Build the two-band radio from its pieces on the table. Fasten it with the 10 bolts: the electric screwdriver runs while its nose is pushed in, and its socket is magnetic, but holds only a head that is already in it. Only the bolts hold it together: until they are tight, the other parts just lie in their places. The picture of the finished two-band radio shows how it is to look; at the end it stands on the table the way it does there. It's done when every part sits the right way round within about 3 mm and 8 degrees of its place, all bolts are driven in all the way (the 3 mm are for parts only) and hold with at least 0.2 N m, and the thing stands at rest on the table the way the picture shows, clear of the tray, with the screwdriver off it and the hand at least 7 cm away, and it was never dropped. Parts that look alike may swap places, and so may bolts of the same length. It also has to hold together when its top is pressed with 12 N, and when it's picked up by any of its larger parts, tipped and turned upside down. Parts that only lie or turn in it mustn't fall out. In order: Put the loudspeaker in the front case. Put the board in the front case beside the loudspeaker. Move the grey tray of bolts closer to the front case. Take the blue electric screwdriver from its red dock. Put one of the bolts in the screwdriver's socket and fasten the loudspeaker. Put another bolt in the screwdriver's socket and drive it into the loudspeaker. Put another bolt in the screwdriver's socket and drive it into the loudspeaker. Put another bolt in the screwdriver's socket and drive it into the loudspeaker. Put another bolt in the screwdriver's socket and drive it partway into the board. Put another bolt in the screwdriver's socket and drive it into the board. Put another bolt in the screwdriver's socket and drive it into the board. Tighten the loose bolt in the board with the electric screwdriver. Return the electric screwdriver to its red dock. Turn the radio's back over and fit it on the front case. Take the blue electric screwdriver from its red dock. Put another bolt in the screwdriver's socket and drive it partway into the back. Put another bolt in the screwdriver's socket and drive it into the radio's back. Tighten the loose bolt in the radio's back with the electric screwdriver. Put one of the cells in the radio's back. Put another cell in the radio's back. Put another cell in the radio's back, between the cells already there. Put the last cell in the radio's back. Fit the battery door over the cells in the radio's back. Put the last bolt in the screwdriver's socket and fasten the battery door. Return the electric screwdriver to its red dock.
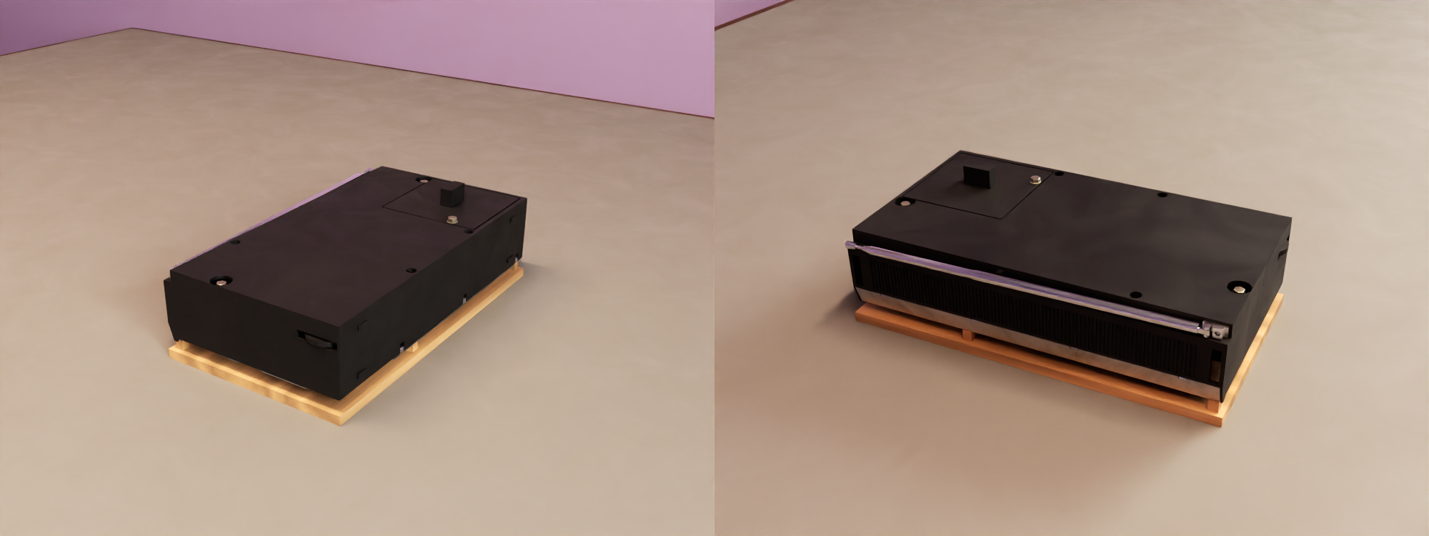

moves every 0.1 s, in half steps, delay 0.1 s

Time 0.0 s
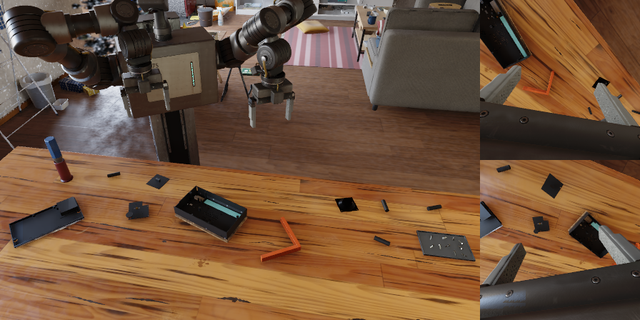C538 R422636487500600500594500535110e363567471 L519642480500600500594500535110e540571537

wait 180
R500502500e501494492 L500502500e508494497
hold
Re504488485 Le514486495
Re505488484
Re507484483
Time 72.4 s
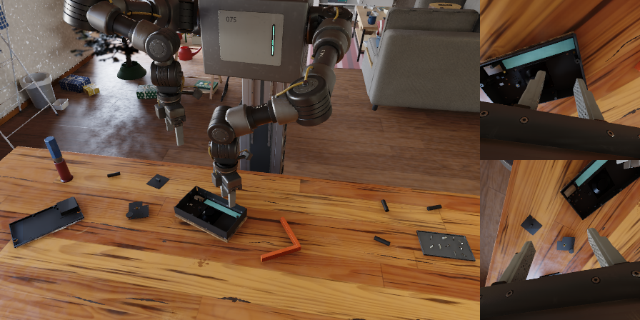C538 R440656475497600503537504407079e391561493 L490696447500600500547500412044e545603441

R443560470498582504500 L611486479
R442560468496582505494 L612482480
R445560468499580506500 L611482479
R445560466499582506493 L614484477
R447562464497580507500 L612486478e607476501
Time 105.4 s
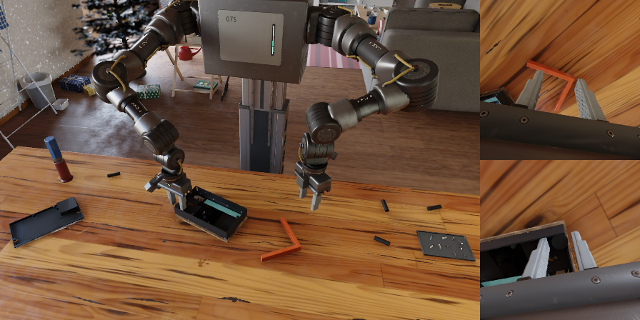C538 R440711457501600499416501554034e399610488 L547688436500600500546500411054e601593441

R489434505 L573508491500514500506
R470426517 L592510487500518500500e576492534
R450432534503500500500e444446526 L603514485500520500505
R431446548 L607514484500520500500
R422456556 L608512486500520500506
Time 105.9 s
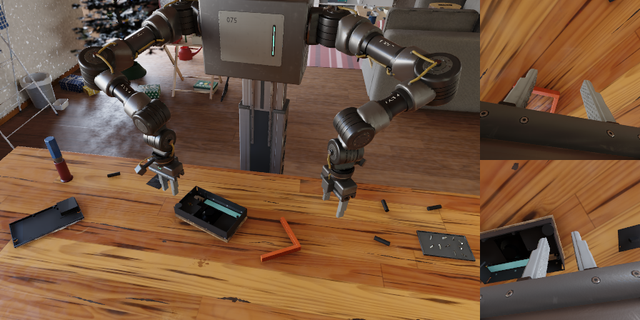C538 R432694462500600500416500554034e387598493 L570690432500600500532500405066e620592450

R424466558 L609514487500520500500
R432468549 L609514487499520498505
R451478535 L608518488499520498500e556494546
R469486522 L607518487500520500506
R485494511 L608518486500520500500
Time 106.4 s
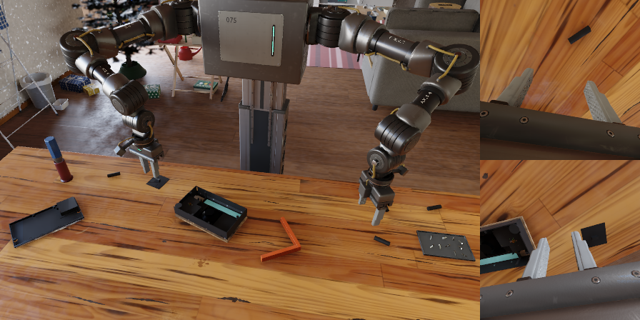C538 R417688474501600500416501554034e373593506 L597694429500600501515501401083e636591462

R495496504 L608516488500520500505
L608516488500522500500
L608514486499522498506
L608514486499520498500e519498523
L611514489499520498505
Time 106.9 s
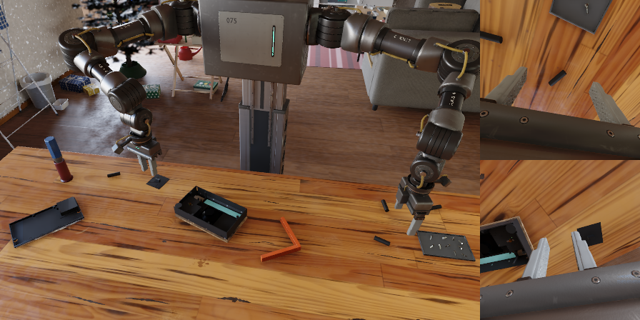C538 R417687474501600500416500554034e372593507 L622698426500600501498501400094e643592469

L609514487498518501500
L608518486500516500506
L602524488499512498500
L587530486499508498505
L564542493
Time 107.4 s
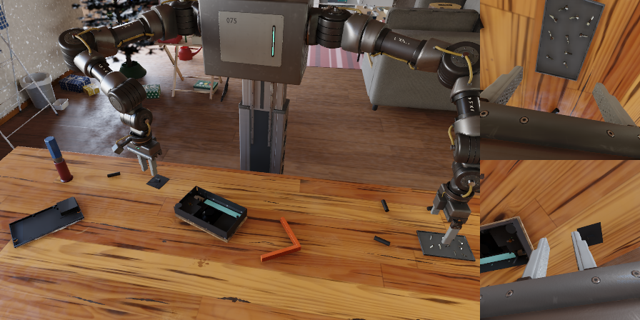C538 R417687474501600500416500554034e372593507 L648703423500600500484500401110e644594472

L536552496
L517550500
L506538498
L503520500
hold
